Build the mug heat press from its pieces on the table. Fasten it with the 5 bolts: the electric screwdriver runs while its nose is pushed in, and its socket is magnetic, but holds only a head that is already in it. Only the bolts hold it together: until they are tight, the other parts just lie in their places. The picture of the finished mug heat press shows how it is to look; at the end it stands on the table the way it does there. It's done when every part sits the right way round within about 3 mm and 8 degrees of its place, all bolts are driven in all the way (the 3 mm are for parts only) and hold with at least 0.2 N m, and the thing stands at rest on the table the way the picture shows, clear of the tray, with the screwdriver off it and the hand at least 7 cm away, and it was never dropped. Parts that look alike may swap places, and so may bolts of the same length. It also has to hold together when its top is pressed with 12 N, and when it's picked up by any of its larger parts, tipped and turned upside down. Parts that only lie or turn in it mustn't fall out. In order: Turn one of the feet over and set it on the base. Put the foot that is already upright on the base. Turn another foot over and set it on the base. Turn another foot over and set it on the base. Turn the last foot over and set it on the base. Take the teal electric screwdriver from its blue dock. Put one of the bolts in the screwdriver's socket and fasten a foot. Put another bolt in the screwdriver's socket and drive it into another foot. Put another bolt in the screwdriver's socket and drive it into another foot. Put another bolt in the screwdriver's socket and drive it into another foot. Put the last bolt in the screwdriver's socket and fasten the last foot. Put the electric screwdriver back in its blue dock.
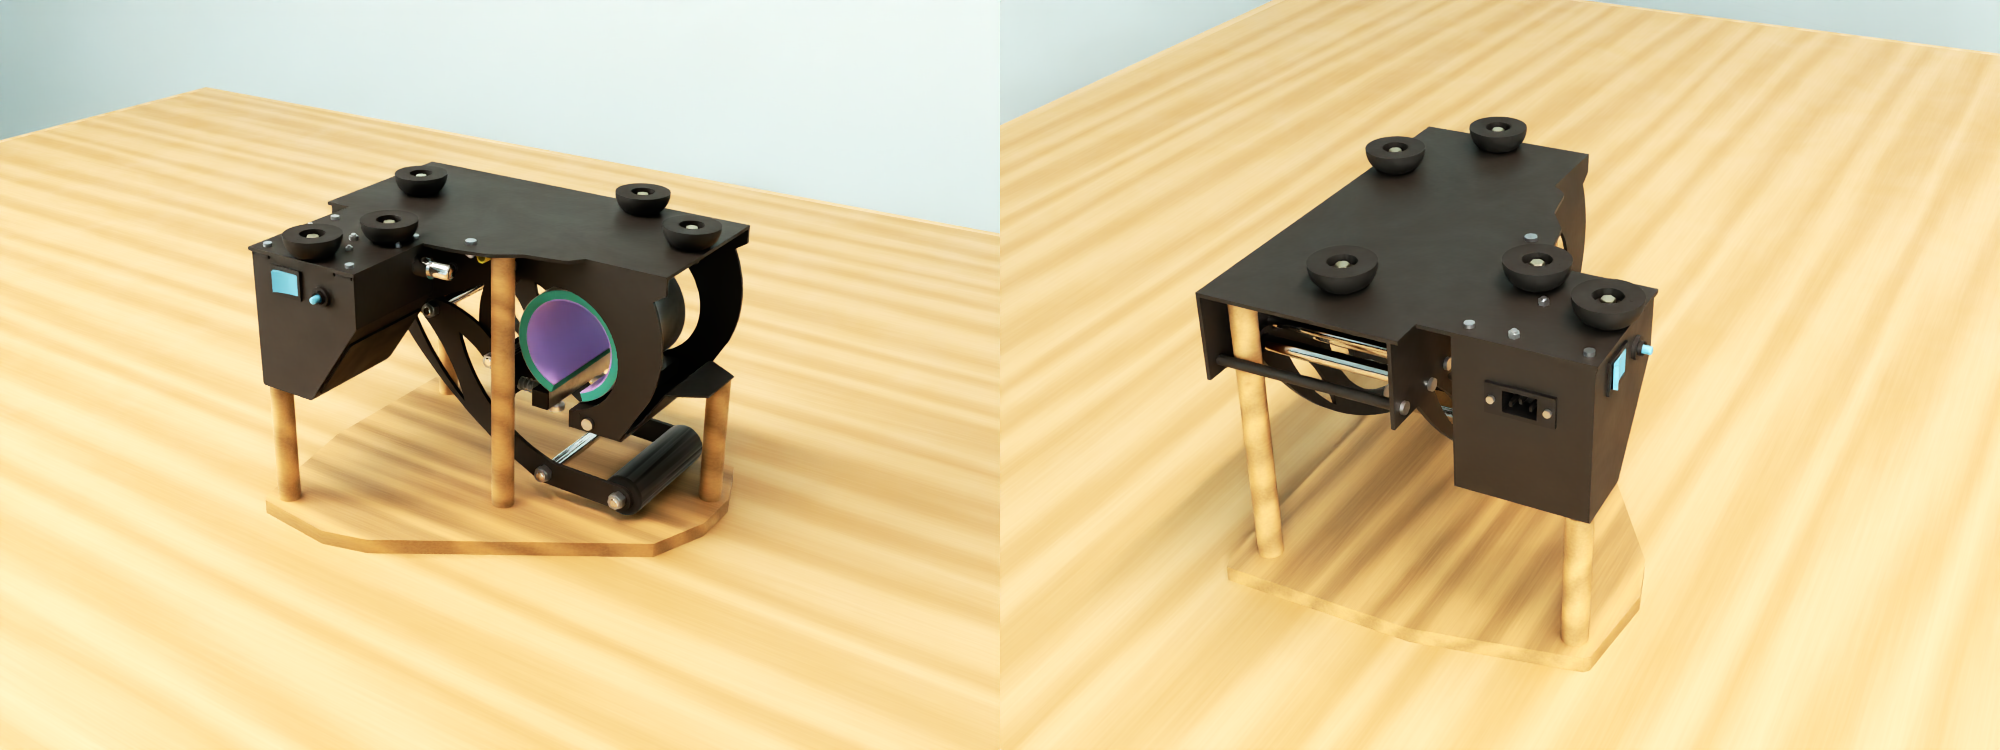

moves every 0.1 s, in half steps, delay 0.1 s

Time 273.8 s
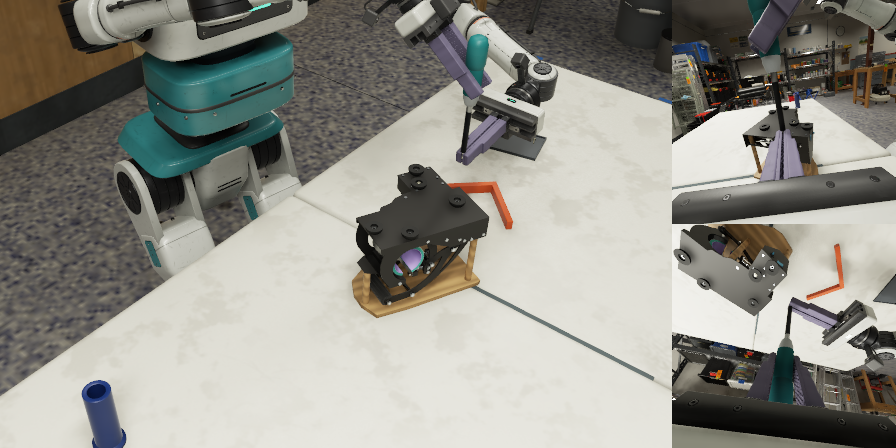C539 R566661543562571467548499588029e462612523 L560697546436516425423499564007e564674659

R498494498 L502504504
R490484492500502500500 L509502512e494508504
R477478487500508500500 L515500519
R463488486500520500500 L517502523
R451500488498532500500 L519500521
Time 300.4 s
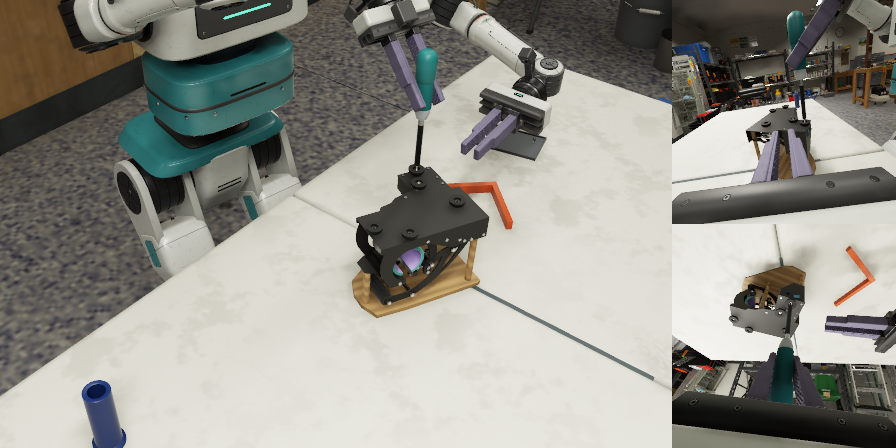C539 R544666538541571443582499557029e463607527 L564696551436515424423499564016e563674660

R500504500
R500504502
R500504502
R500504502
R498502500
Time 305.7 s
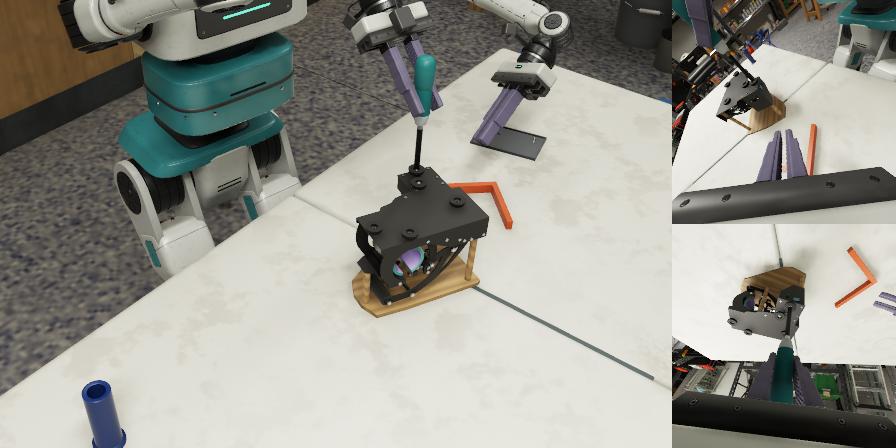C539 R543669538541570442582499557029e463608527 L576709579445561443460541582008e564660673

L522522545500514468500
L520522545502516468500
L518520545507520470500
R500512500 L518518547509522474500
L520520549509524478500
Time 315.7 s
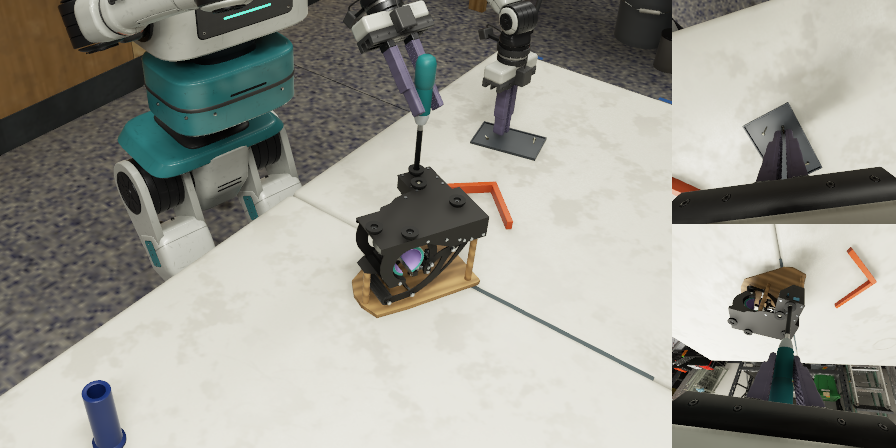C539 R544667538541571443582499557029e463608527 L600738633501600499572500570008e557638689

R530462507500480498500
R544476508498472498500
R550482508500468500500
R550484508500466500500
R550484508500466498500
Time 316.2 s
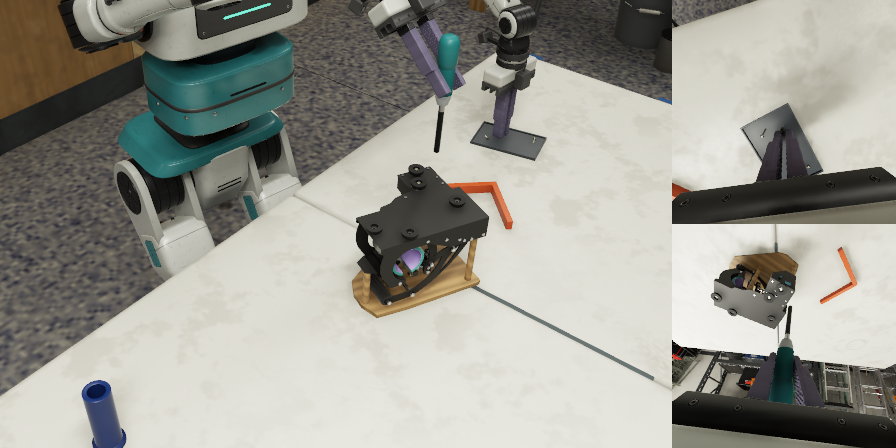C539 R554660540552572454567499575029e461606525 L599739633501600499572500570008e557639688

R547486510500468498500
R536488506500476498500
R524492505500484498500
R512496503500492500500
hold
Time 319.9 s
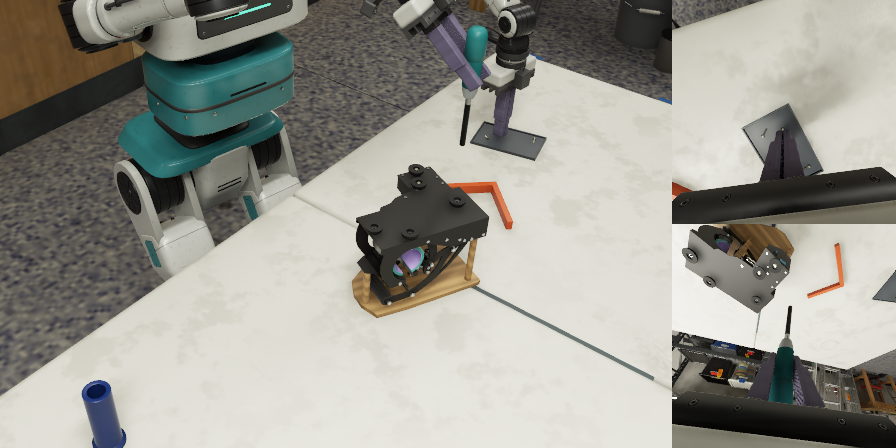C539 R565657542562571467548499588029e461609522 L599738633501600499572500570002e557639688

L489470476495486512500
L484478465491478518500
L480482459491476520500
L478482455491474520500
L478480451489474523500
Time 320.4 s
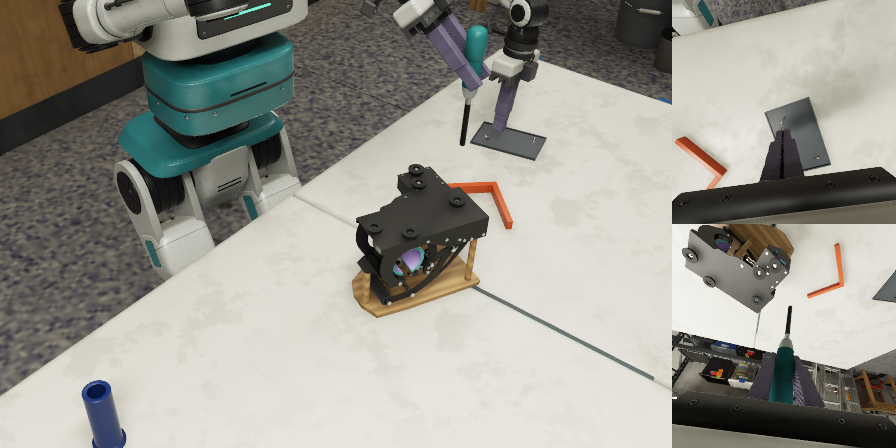C539 R565657542562571467548499588029e461609522 L595731625488599492558514580002e558641687

L480478451489474523500
L482478451489474523500
L480480451489474523500
L478480449489474523500
L478480449489474521500
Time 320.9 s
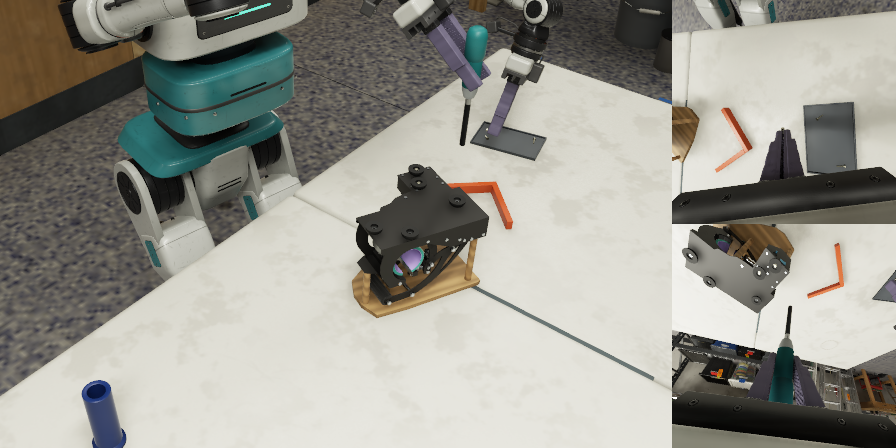C539 R565657542562571467548499588029e461609522 L589725612471593477531532589002e560648684

L480480449489474521500
L482480449487474523500
L480480449487474523500
L480478451489474523500
L482478451489474523500e502498498
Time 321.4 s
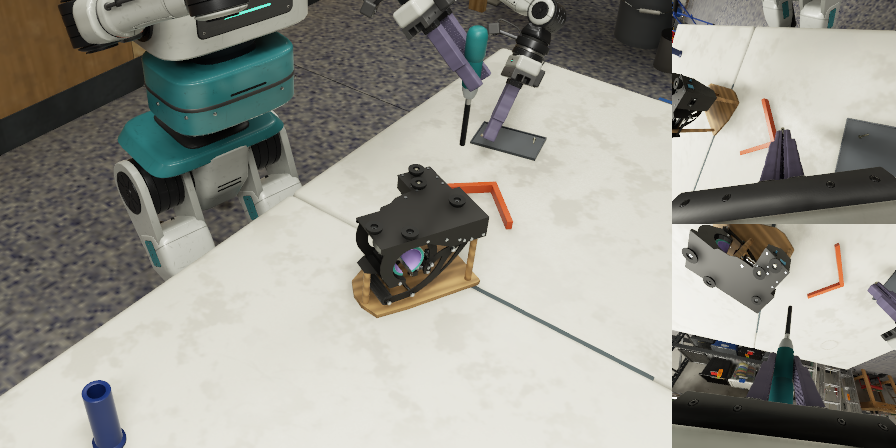C539 R565657542562571467548499588029e461609522 L583720598461582459501545589002e561652681

L482478451491476522500
L480476451495480526500
L478476453498484532500
L480476453498486534500
L480478453498488534500
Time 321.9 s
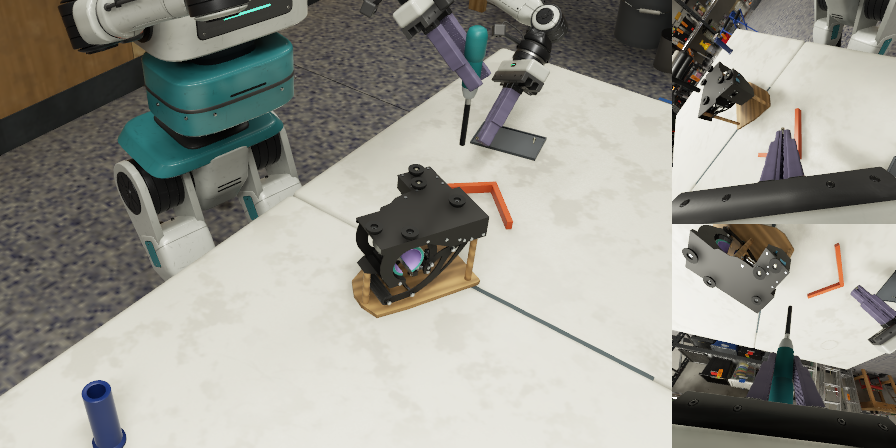C539 R565657542562571467548499588029e461609522 L578714584451568446471545584002e563656678

L480478455500488532500
L480478455500486532500
L480476453498486532500
L482474453498486532500
L482476455500486534500
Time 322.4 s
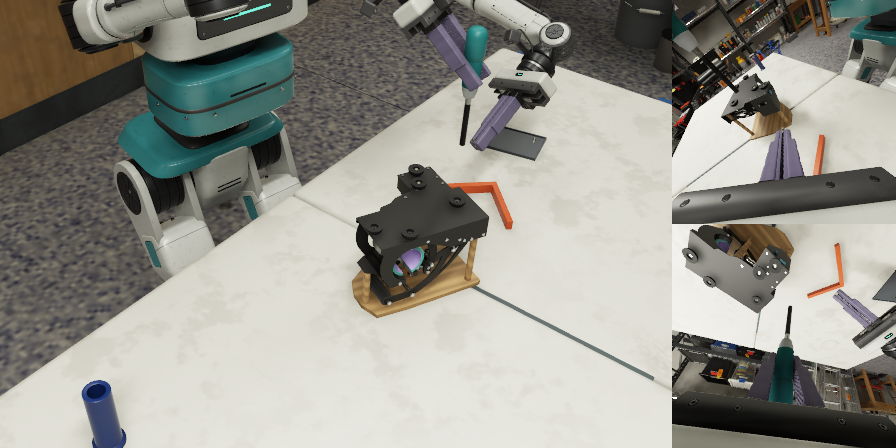C539 R565657542562571467548499588029e461609523 L572707571439550439448533579002e565664669

L482478455500486534500
L482478453500486532500
L482476453498486532500
L482476453498486534500
L482478453500486534500
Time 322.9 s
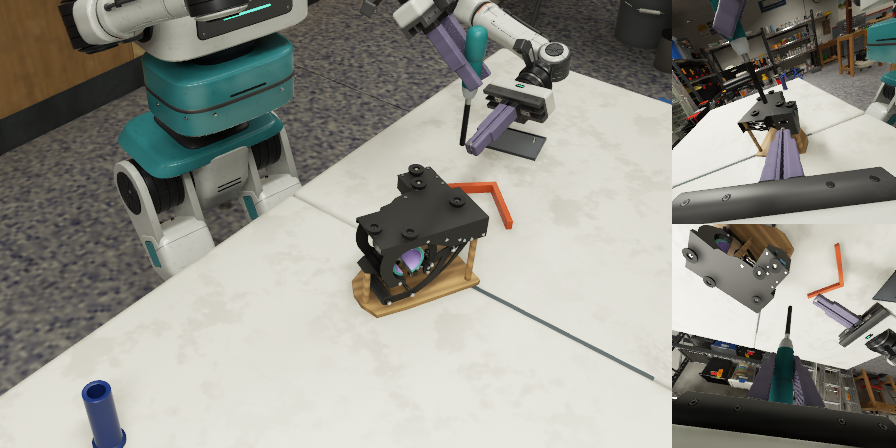C539 R565657542562571467548499588029e461609523 L566701559435529430431514571002e565670663

L484480455499486530500
L482484457499490524500e489528486
L476490461499494512500
L479496471
L489500488
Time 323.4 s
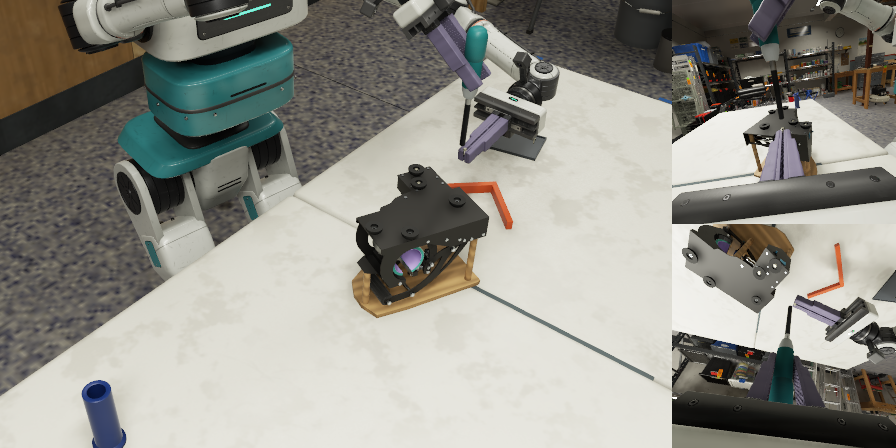C539 R565657542562571467548499588029e461609522 L561697547436515424423499564002e563677659

L496500498
hold
hold
hold
hold
hold
hold
hold
hold
hold
L500500500
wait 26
R500504502
R502510504
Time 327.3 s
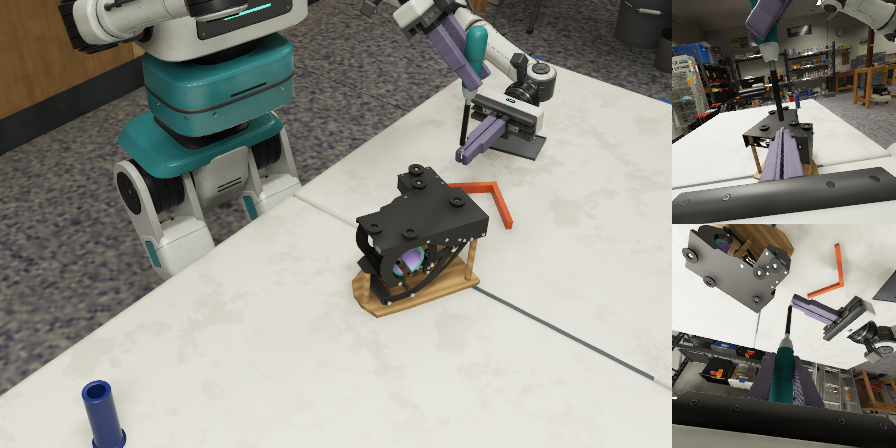C539 R565657542562571467548499588029e461609522 L560697546437515424423499564002e563677659

R502512506
R502508502
R500504500
R500504500
R500506502
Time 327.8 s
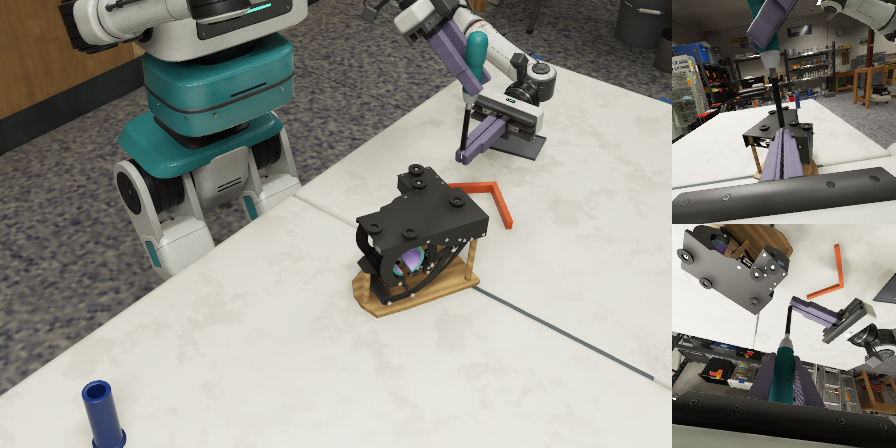C539 R565660543562571467548499588029e462611523 L560697546437515424423499564002e563677659

R500506502
R500506502 L500498500
R500508500
R500512500
R500514500
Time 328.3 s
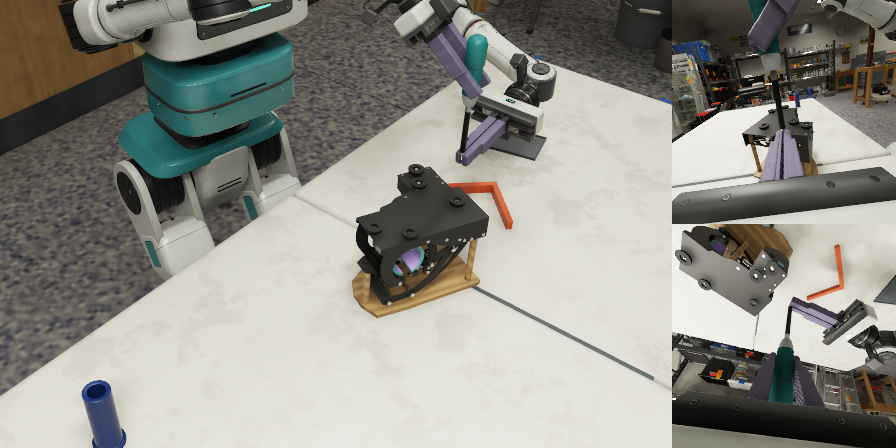C539 R565661543562571467548499588029e462611523 L560697546437516424423499564002e563677659

R500512502
hold
hold
R500508502502500500500
R502506502
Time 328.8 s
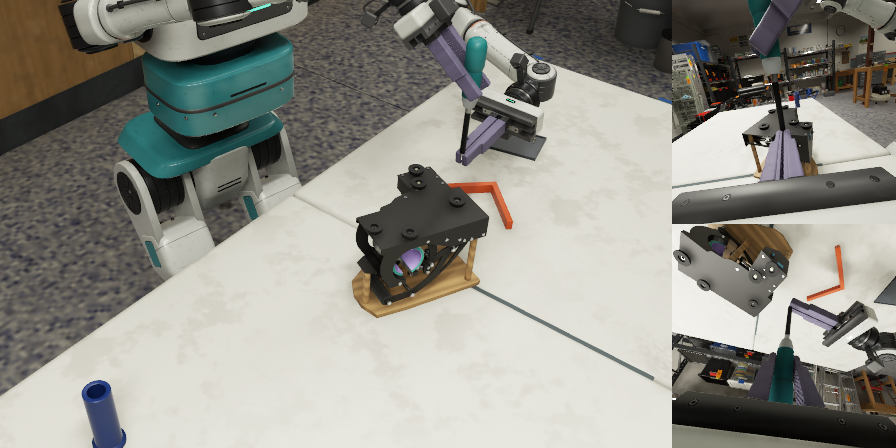C539 R565662543562571467547499588029e462612523 L560697546436516424423499564002e563677659

R502502504
R500500504
R500500502
hold
hold
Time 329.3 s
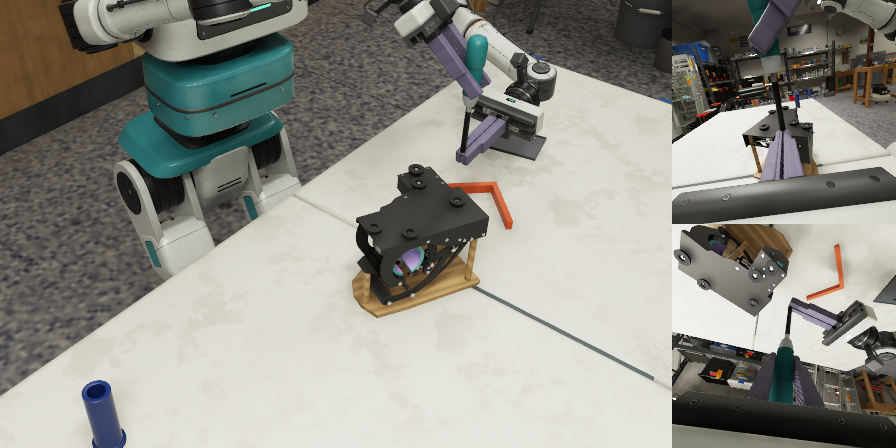C539 R566661543562571467548499588029e462611523 L560697546437516424423499564002e563677659

hold
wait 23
L500498500500500500514
hold
hold
hold
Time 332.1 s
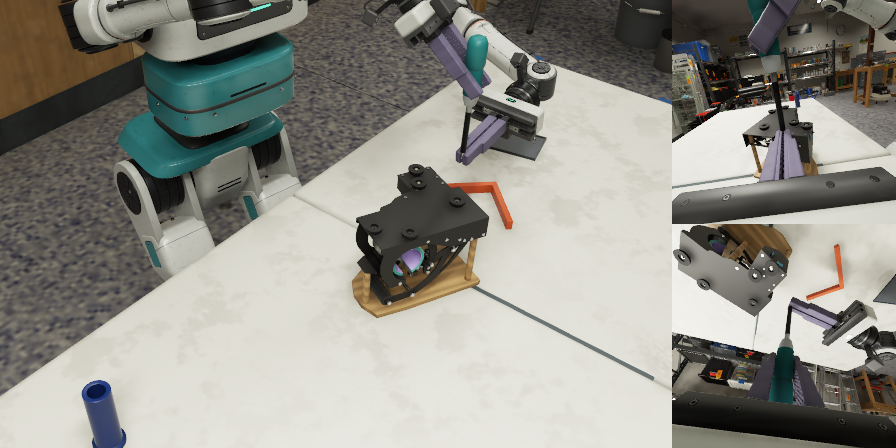C539 R566662543562571468548499588029e462611523 L560696546437516424423499564014e563677659

hold
hold
R496492496 L502504504
R491482486500502500500 L509502512
R489478471500510500500 L517500519
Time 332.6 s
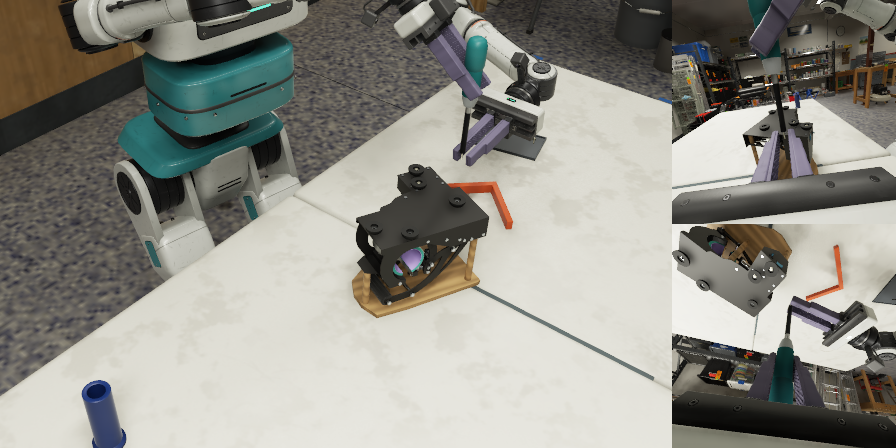C539 R565661543562571468548498588029e462611523 L561697547436516424423499564016e563677659

R488488453500522500500 L519500521
R489500438500532500500 L515500519
R489504432498536500500 L508500510
R487504431498536500500
R487506433500536500500
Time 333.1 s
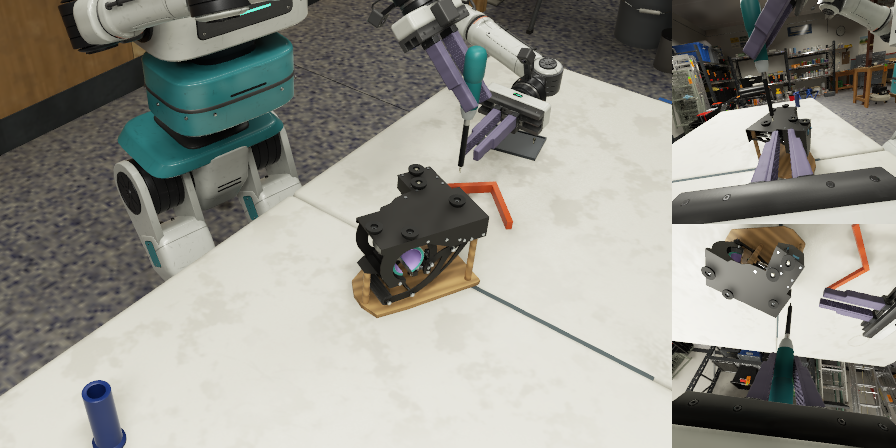C539 R562660527552571453568499573029e461610523 L564697551437516424423499564016e563676660

R489510440500532500500
R492512460500522500500
R493512476498512500500
hold
hold
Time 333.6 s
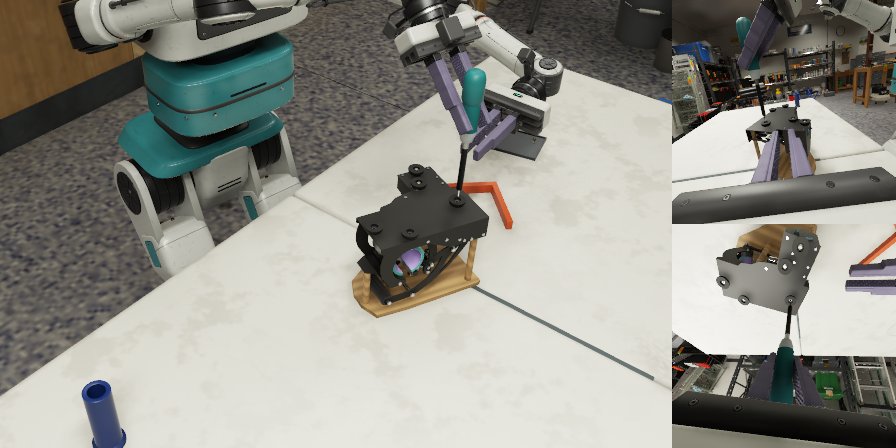C539 R559663515540571443582499557029e464612525 L564697551437516424423499564016e563676660

hold
hold
hold
hold
hold
hold
hold
R500500500
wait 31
R498502502
R498506502
R498506500
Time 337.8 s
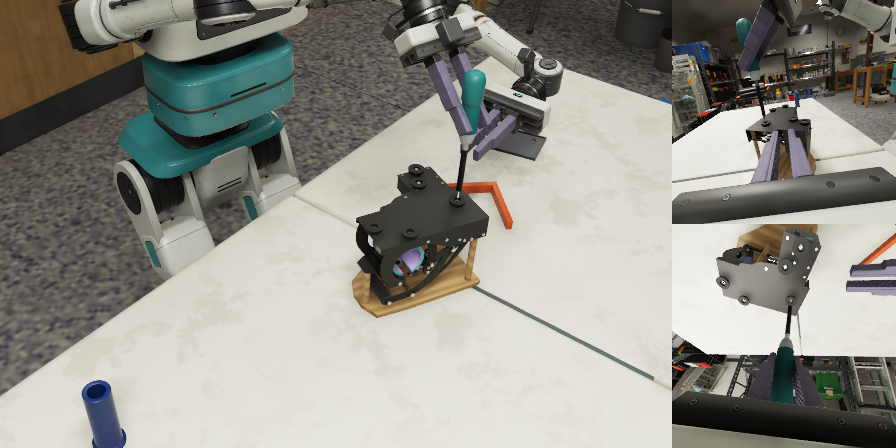C539 R559663516540571443582499557029e464612525 L564697551437516424423499564016e563676660

R500506500
R500504500
R500504500
R500504500
R500504500
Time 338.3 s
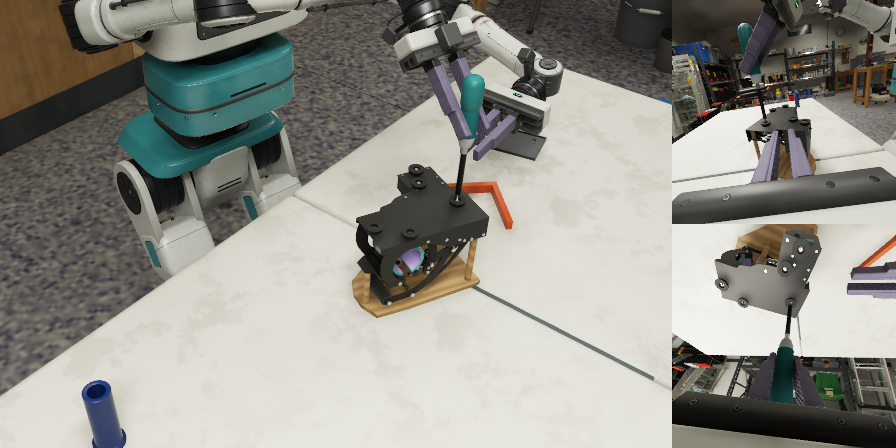C539 R559665516540571443582499557029e464613524 L564697551437516424423499564016e563676660

R500502500
R500502500
R500502500
R500502500
R500502502
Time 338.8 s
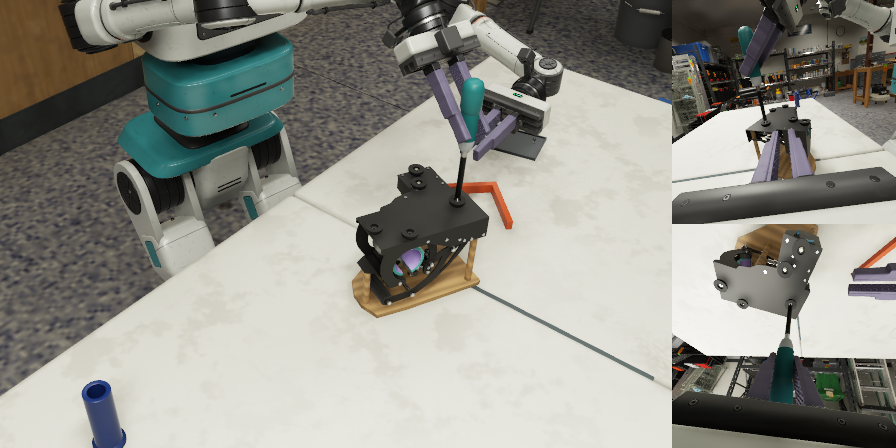C539 R559667515540571443582499557029e464614524 L564697551437516424423499564016e563676660

R500504502
R500504502
hold
R498500500
hold
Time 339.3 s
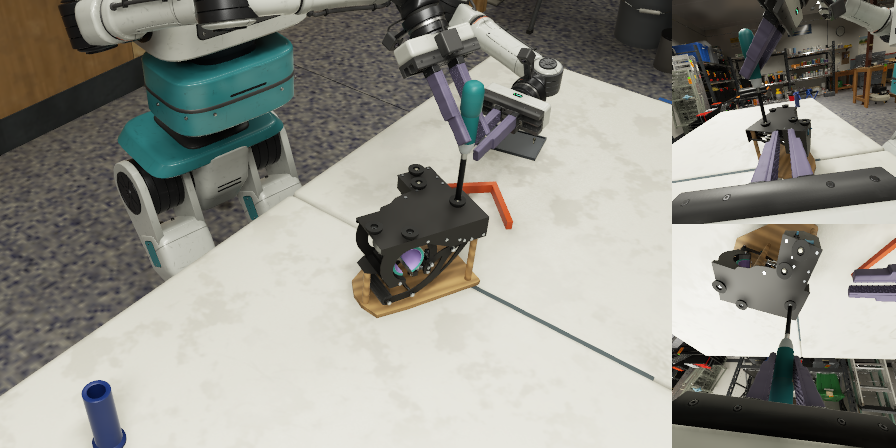C539 R559668516540571443582499557029e464614524 L564697551437516424423499564016e563676660

hold
hold
hold
hold
hold
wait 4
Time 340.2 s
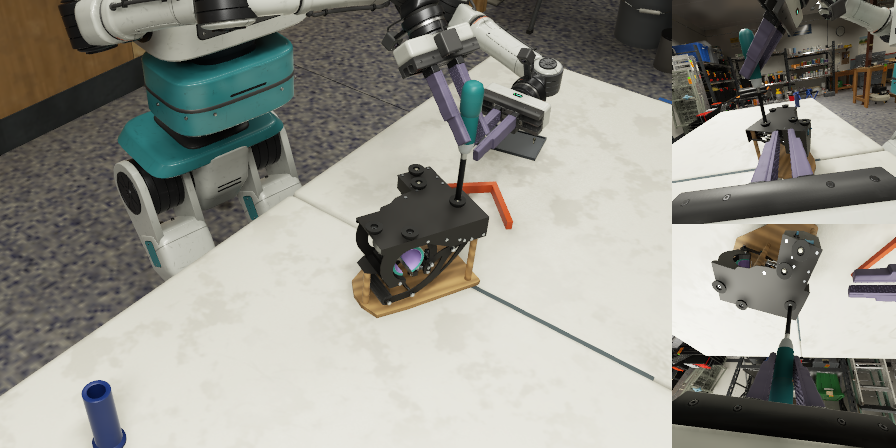C539 R559668516541571443582499557029e464614524 L564697551437516424423499564016e563676660

hold
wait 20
L500500500500500500493
R500506500 L502504506504500500500
R500512502 L505508516510498500500
R500514502 L509514528518496497500
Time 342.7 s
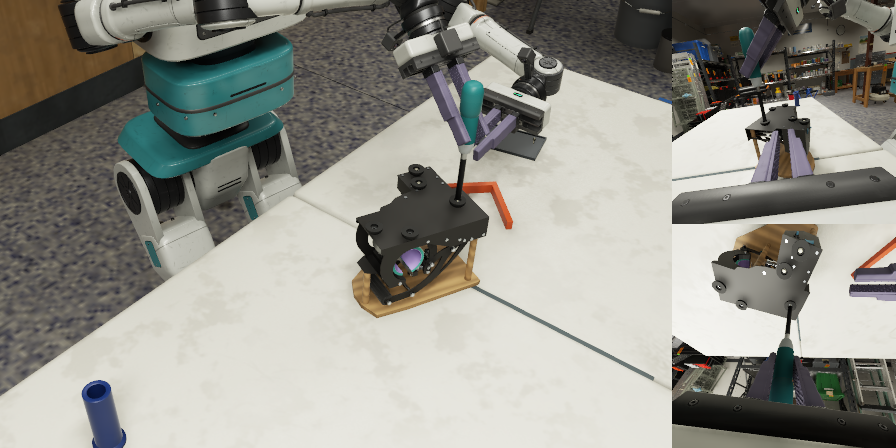C539 R559668516541571443582499557029e464614524 L564697552437518425423498564016e563676661

R500512500 L514522541526494495500
R500510500502500502500 L516526551530492493500
R500510500 L519526557532492493500
L519528557534492494500
L519528557534492494500
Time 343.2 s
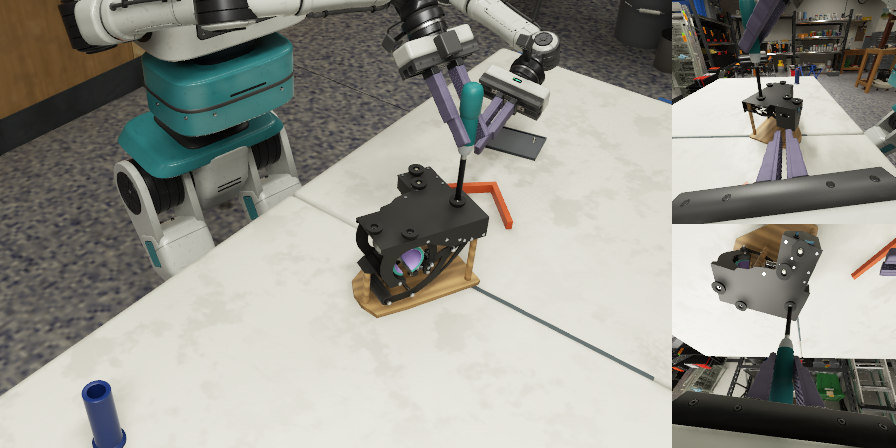C539 R559668516541571443582499557029e464615524 L568703565444540428419487556008e563666671

R500512500 L519526557534492492500
L519524557534492492500
L517526559534492492500
L517526559534492494500
R500512500 L517526559532490495500
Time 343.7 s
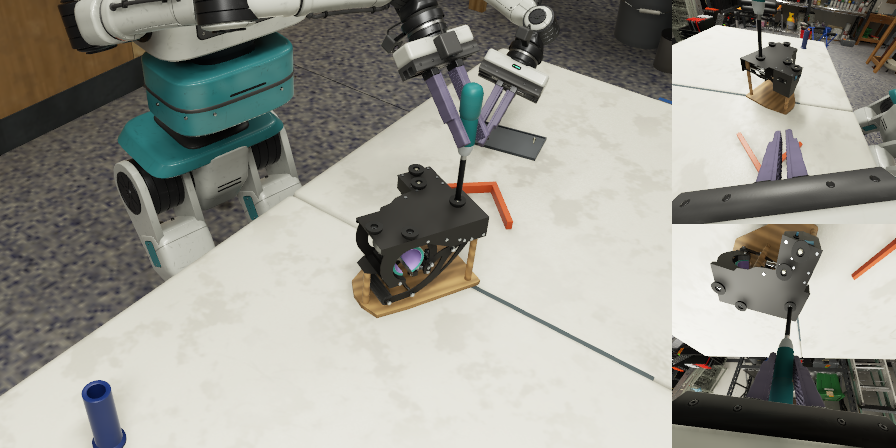C539 R559669516541571443582499557029e464615524 L573710581453565441413476543008e562655679

L517526561532490493500
L519526561532490491500
R500512500 L521526559529486487500
L521526561527484485500
R498512502 L521526561527484487500
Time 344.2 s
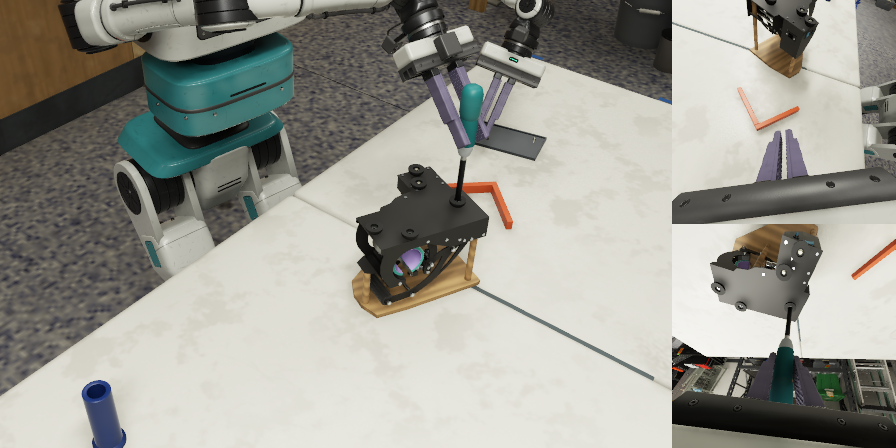C539 R559669516541571443582499557029e464615524 L578717597466584457406475525008e560646684

L521526561527484487500
L523524561527482485500
R500512500 L521522561527482485500
L519522559527484487500
R500514500 L519522561527484487500
